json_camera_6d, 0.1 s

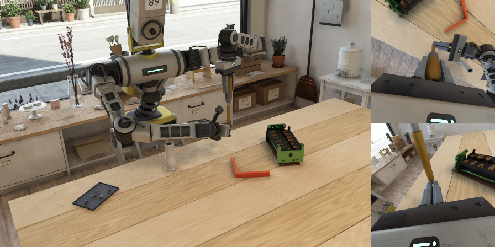R 178 19 1544, 54 -3 84, 83 17 -53, 4. L 175 -143 1486, 5 92 39, -67 32 -67, 30. Base. Camera 760, -5 -92 -40
{"right": {"position": [0.178, 0.019, 1.544], "rotation": [0.125, -0.985, -0.118, 0.829, 0.169, -0.533], "gripper": 0.004}, "left": {"position": [0.175, -0.143, 1.486], "rotation": [0.745, 0.228, -0.627, -0.665, 0.321, -0.674], "gripper": 0.030}, "base": [0.000, 0.000, 0.000]}

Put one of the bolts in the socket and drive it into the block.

{"right": {"position": [0.177, 0.017, 1.544], "rotation": [0.136, -0.983, -0.124, 0.833, 0.182, -0.523], "gripper": 0.000}, "left": {"position": [0.175, -0.144, 1.485], "rotation": [0.931, 0.102, -0.351, -0.362, 0.389, -0.847], "gripper": 0.020}, "base": [0.000, 0.000, 0.000]}
